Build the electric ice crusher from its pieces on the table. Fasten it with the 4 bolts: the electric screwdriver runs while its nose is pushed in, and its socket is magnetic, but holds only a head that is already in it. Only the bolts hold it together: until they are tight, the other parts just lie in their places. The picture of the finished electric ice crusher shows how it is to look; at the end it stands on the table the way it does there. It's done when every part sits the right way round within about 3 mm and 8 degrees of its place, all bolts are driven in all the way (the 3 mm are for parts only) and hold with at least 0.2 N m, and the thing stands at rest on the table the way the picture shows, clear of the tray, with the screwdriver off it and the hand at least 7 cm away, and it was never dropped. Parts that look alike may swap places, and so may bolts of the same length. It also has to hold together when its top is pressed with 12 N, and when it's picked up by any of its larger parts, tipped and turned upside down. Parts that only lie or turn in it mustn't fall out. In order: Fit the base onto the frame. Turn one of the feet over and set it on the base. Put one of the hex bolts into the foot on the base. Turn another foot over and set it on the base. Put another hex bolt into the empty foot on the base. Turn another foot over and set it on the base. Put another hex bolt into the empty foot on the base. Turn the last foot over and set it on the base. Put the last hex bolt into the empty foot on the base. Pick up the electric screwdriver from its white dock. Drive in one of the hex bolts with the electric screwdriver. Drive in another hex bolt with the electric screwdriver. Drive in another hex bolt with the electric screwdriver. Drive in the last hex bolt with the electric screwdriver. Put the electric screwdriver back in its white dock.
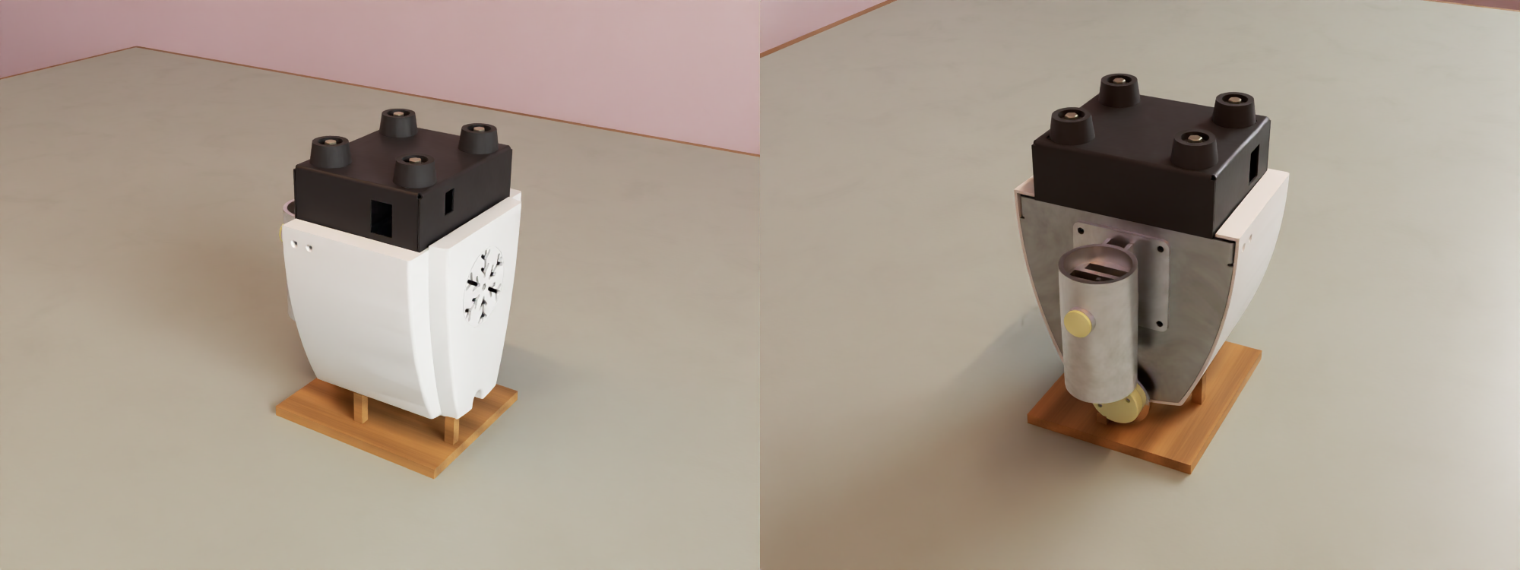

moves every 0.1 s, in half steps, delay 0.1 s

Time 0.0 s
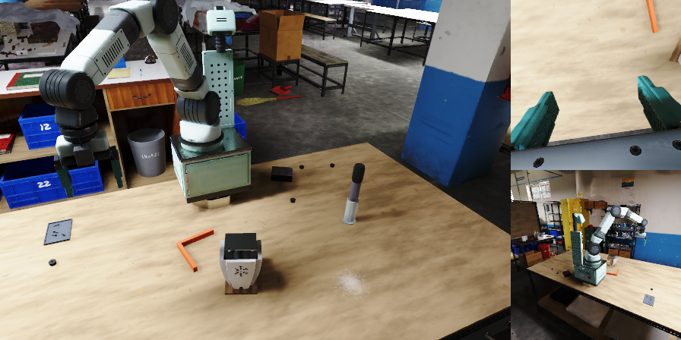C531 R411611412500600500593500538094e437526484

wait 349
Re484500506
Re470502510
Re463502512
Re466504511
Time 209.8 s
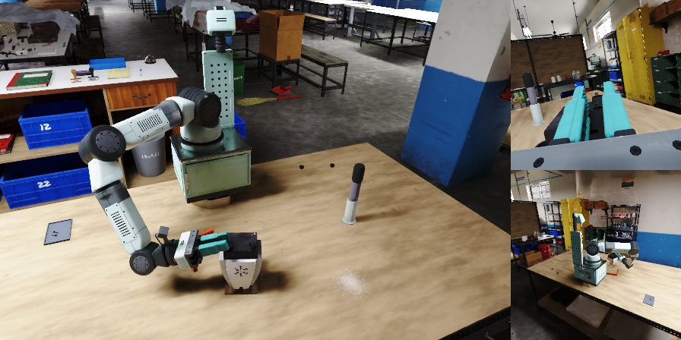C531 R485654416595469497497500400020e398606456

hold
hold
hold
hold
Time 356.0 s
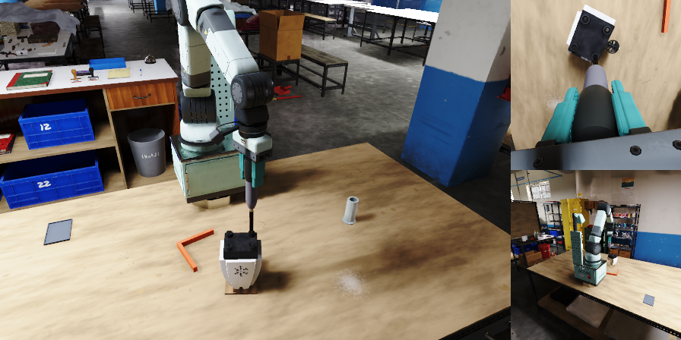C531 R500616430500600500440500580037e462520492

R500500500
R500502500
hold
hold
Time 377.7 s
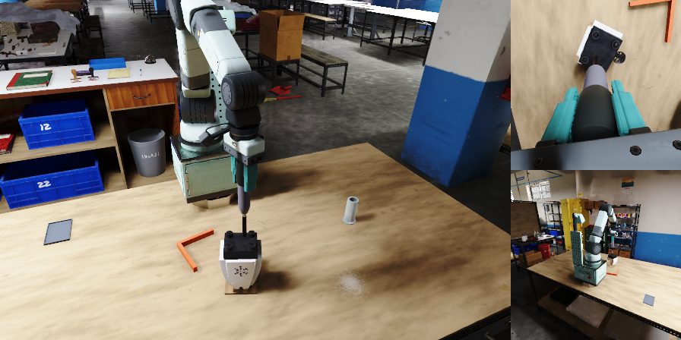C531 R494614423501600500440500580037e460522489

R469500528
R477500522
R483502514
R491500508
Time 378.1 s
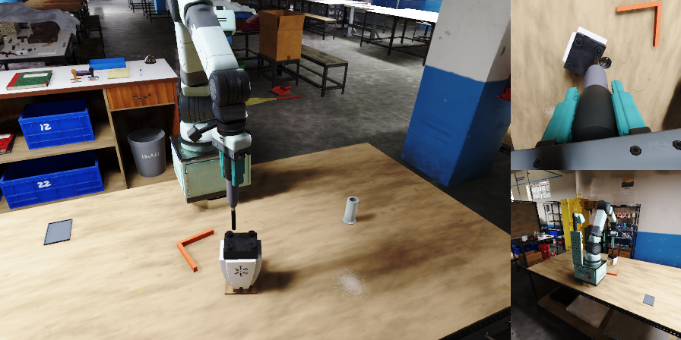C531 R487614429501600500440500580037e457519496

R497500503
hold
hold
hold
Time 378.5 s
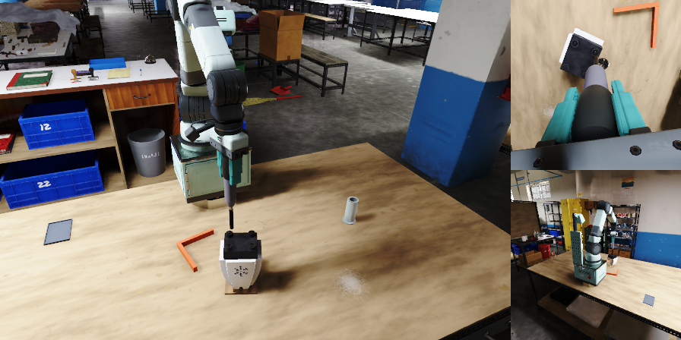C531 R486615430500600500440500580037e457518497

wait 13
R496498499
R493500496
R490502493
R492504493
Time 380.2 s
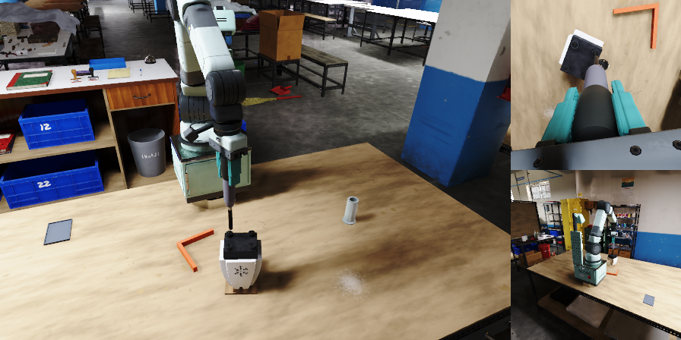C531 R485615430500600500440500580037e457518496

R493502496
R496502499
hold
R500500500
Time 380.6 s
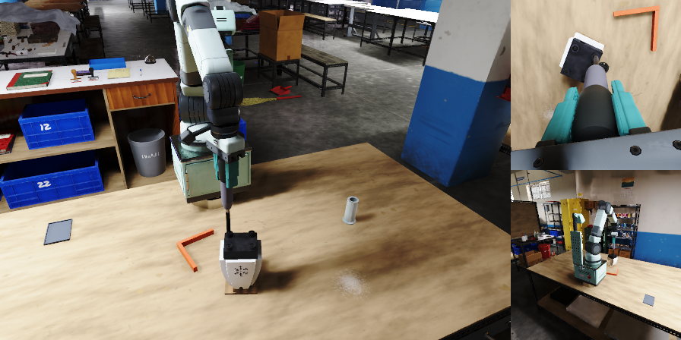C531 R484616429500600500440500580037e456519495

hold
R500500500
R500500500
R500502500
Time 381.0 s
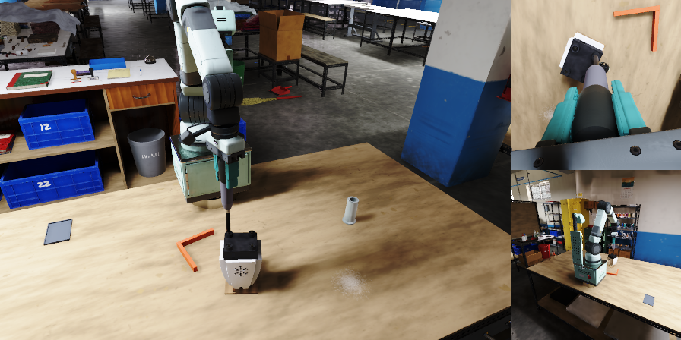C531 R484617429501600500440500580037e456519495

R502500501
R503500503
hold
R502500501
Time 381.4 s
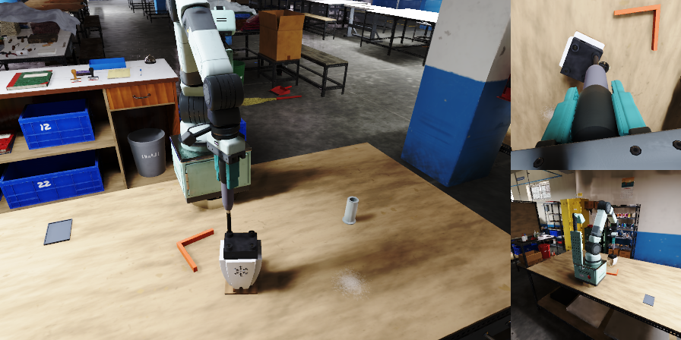C531 R485617429501600500440500580037e457519495

R500500500
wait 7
R500502500
R500504500
R500506500
hold
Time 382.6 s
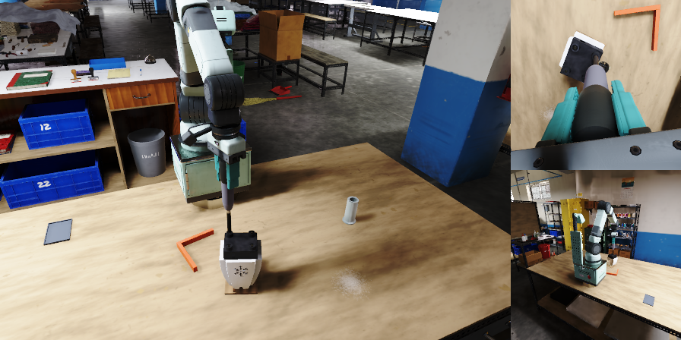C531 R485617429501600500440500580037e457519495

R500506500
hold
hold
R498506499
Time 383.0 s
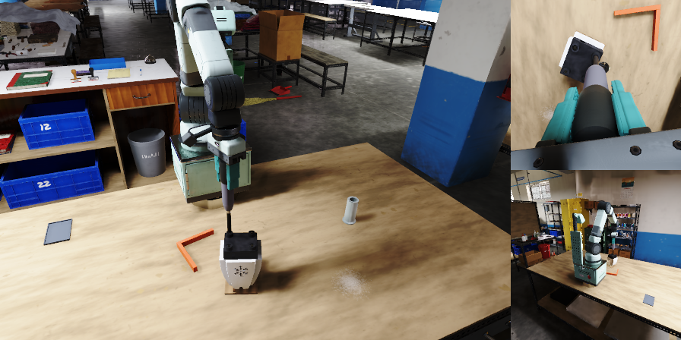C531 R485617429500600500440500580037e457519495

hold
hold
R499506502
hold
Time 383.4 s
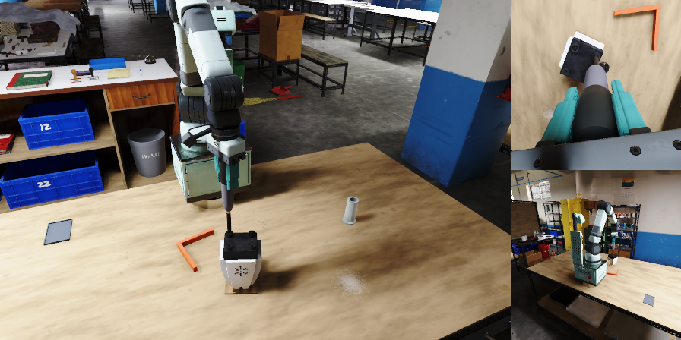C531 R485618429501600500440500580037e457519495

hold
R500504500
hold
hold
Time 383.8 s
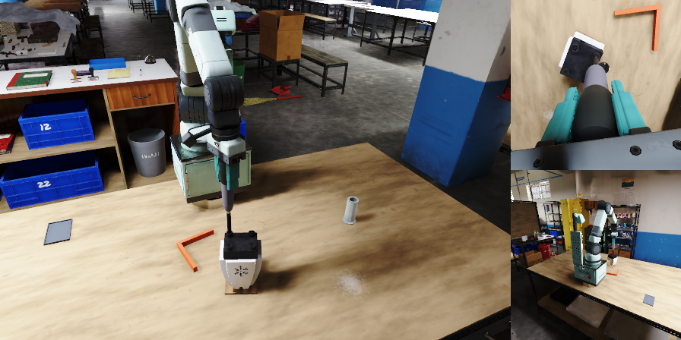C531 R485618429501600500440500580037e457519495

R500506500
hold
R500506500
hold
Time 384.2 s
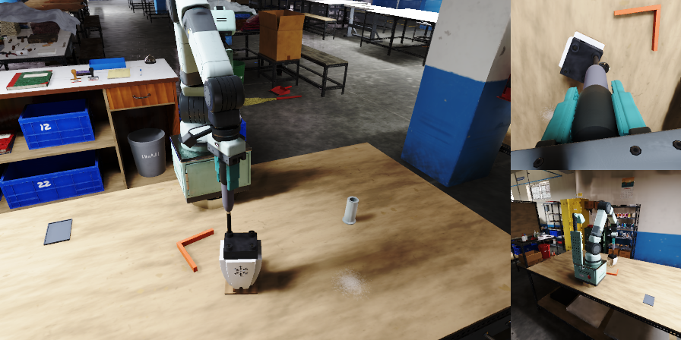C531 R485618429501600500440500580037e457519495

hold
R499506502
hold
R500506500
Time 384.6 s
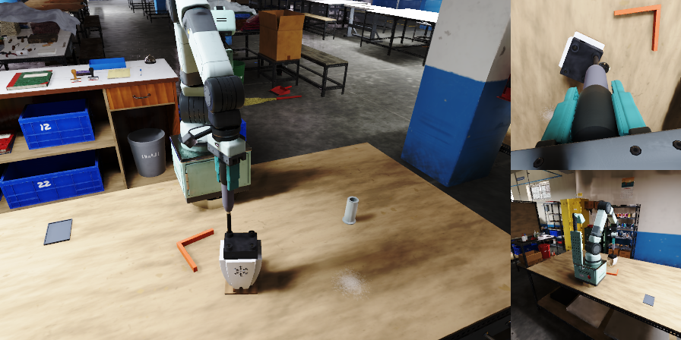C531 R485618429501600500440500580037e457519495

R498506499
hold
hold
R500506500
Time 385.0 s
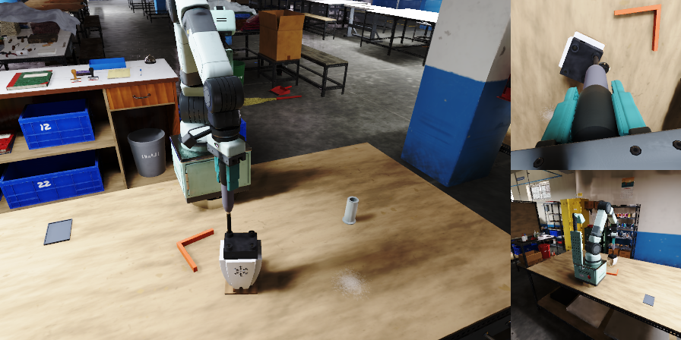C531 R485618429501600500440500580037e457519494

hold
hold
R499506502
hold
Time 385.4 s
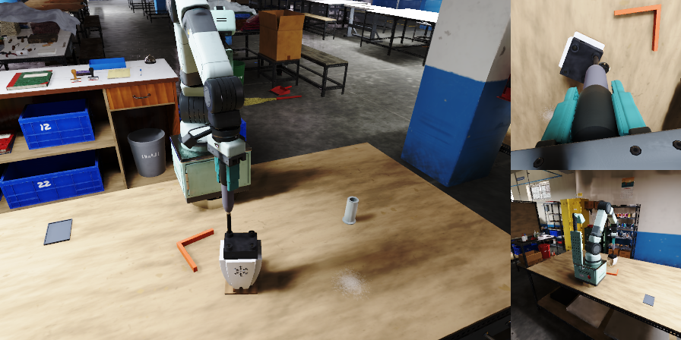C531 R485618429501600500440500580037e457519494

R500506500
R500506500
hold
hold
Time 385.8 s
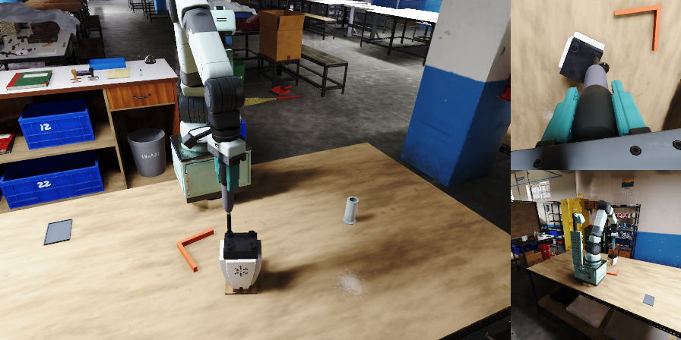C531 R485618429501600500440500580037e457519494

R500508500
hold
R500506500
hold
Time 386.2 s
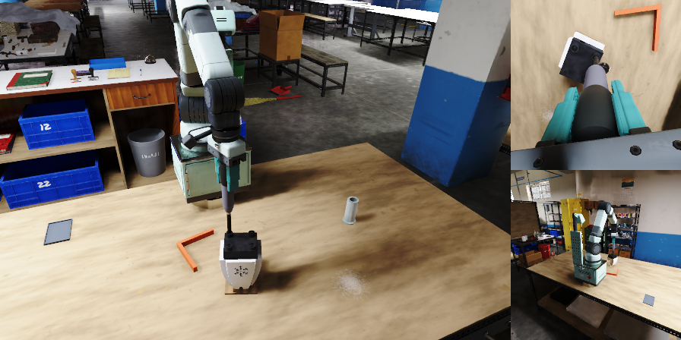C531 R485619429500600500439500580037e457519494

hold
hold
hold
R498508501
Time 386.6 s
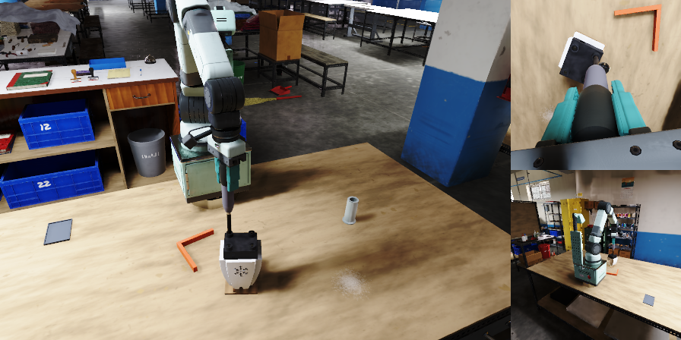C531 R485619429500600500440500580037e457519494

hold
R500506500
hold
R500506500
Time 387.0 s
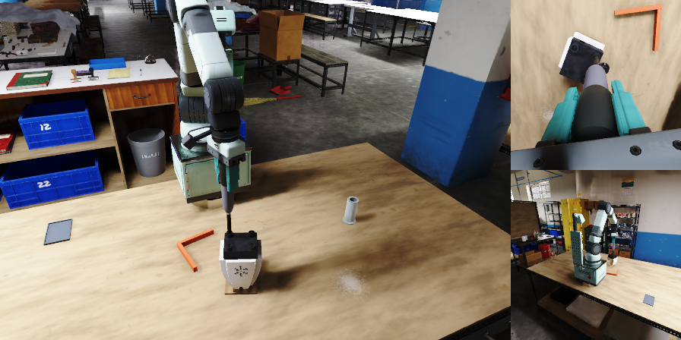C531 R485619429501600500440500580037e457519494

hold
hold
hold
R500508500
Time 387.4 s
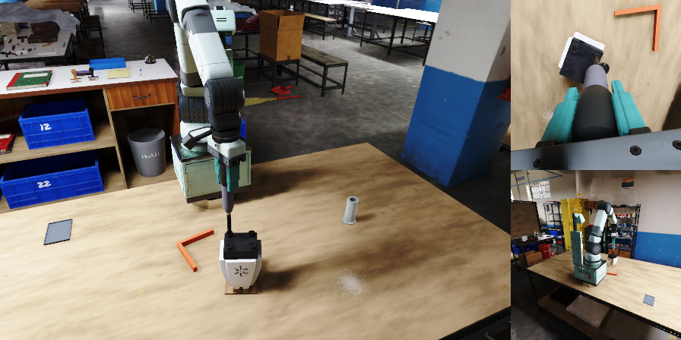C531 R485619429501600500439500580037e457519494

hold
hold
hold
hold
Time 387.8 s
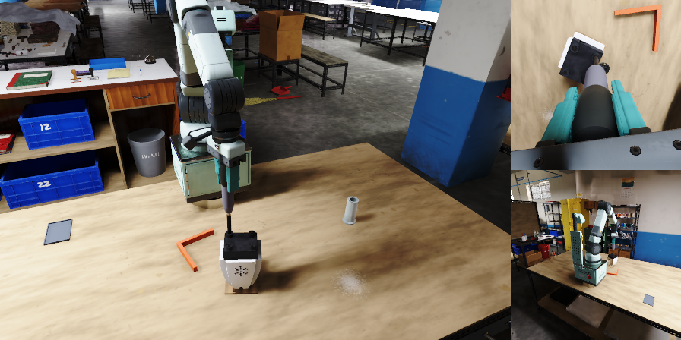C531 R485619429501600500439500580037e457519494

hold
hold
hold
hold
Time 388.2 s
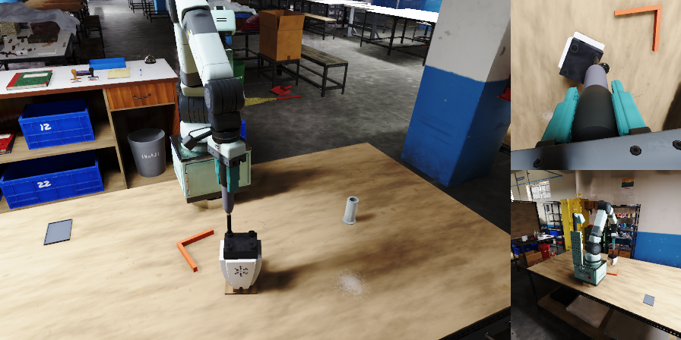C531 R485619429501600500439500579037e457519494

hold
hold
hold
R498508499
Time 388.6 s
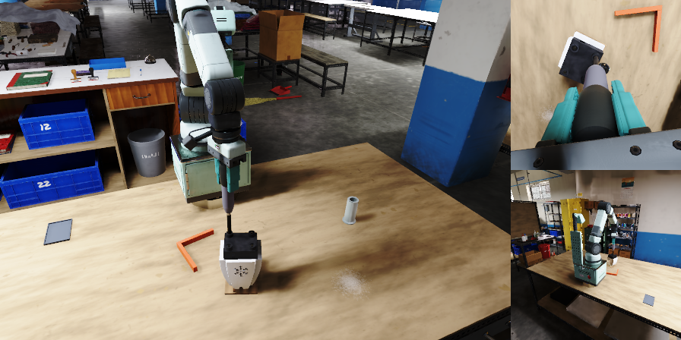C531 R485619429500600500438500579037e457519494

hold
hold
hold
R499506502
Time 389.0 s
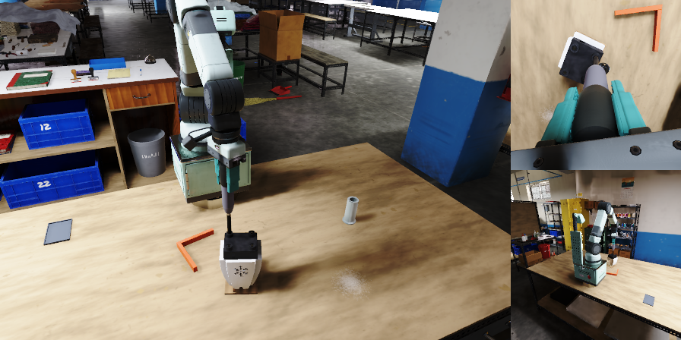C531 R485619429501600500439500579037e457519494

hold
hold
hold
hold
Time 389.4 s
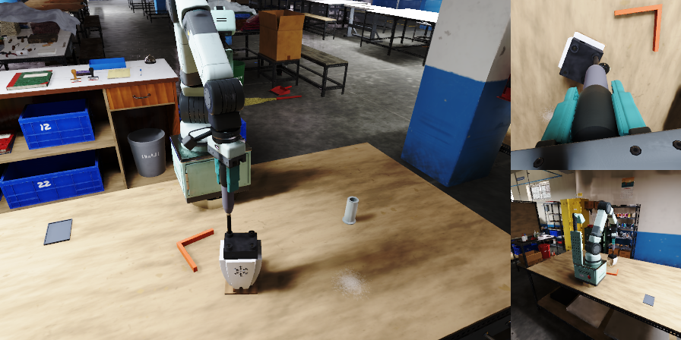C531 R485619429501600500439500580037e457519494

hold
R500500500
R502488501
R512472508
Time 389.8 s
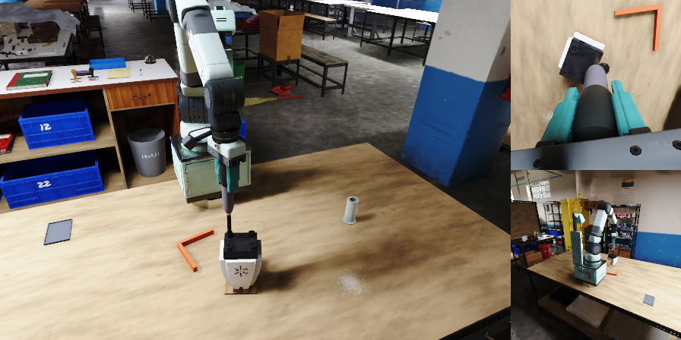C531 R485619429501600500439500580037e457519494

R530452519
R552442534
R574456547
R592474556
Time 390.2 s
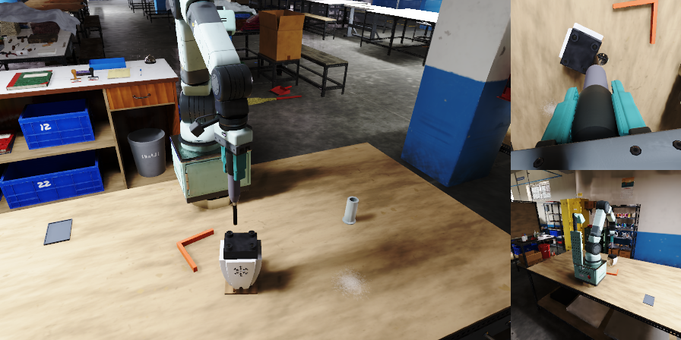C531 R490611433500600500440500580037e458517499

R597486558
R596492558
R597498558
R597502560
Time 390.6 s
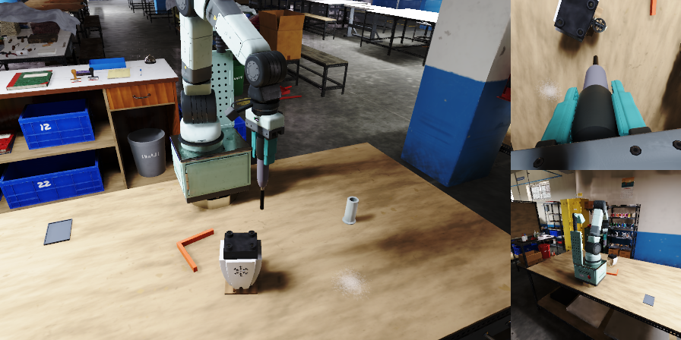C531 R510608445500600500440500580037e463516503

R596504558
R599504561
R597508560
R595510560
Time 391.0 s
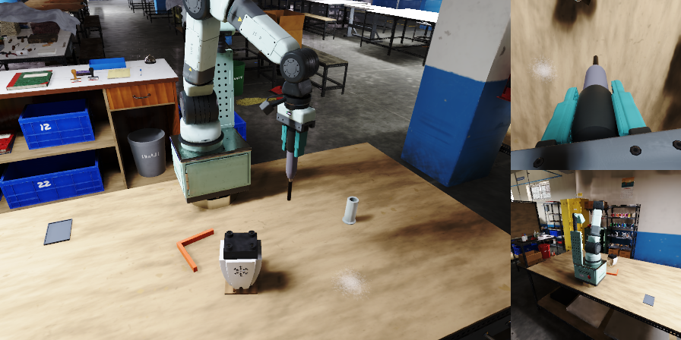C531 R530609457500600500440500580037e470518501

R595510560
R596510562
R596512562
R596514558
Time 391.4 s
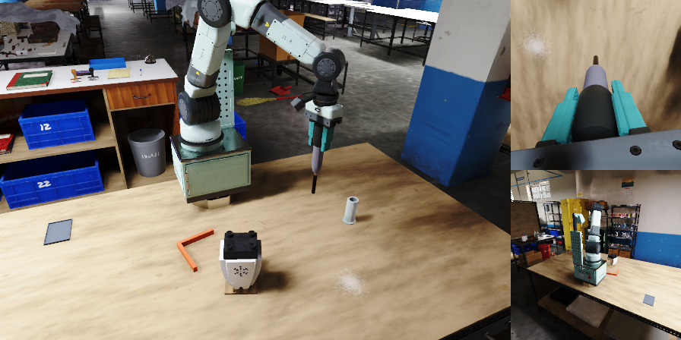C531 R551611470500600500440500580037e480522498

R597516560
R593520559
R594528557
R587544553
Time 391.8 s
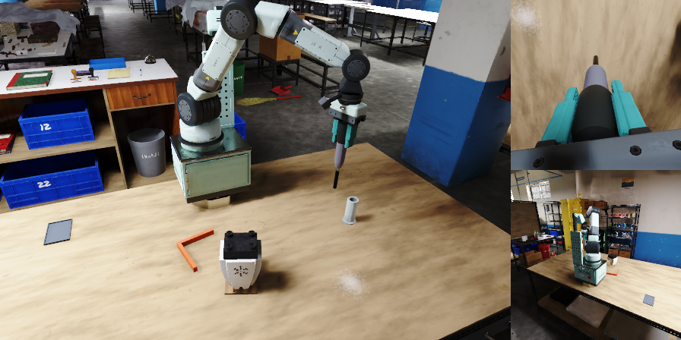C531 R570615482500600500440500580037e495529496

R574564545
R557584534
R535596521
R520590510
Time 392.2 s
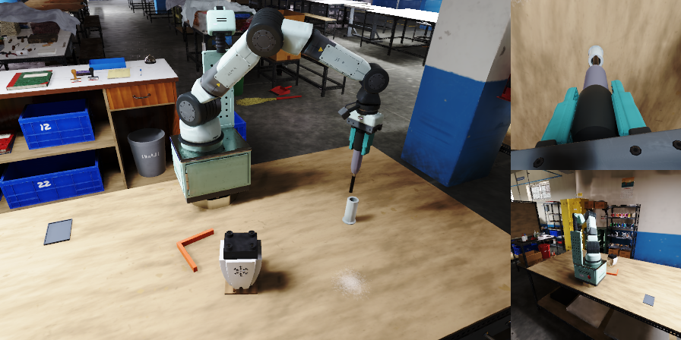C531 R586628492500600500439500580037e510540496

R509580505
R502556501
R499538502
R500522500
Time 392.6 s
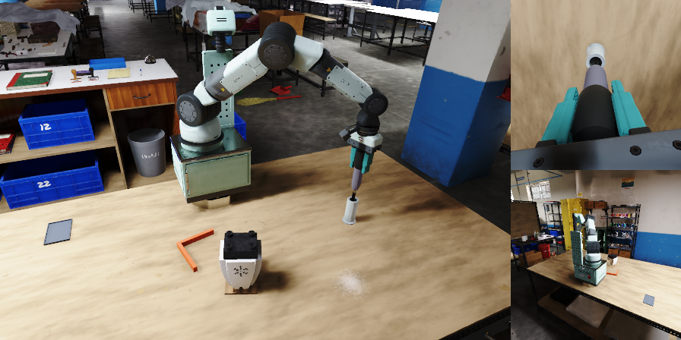C531 R589645493500600500440500580037e517547495

R500510500
R500502500
hold
hold
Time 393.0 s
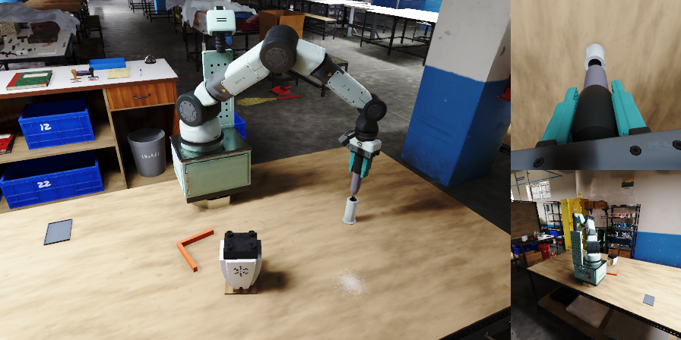C531 R589649493500600500440500580037e518549495

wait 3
R501500498
R501504498
R501508498
R500508500
R502508501
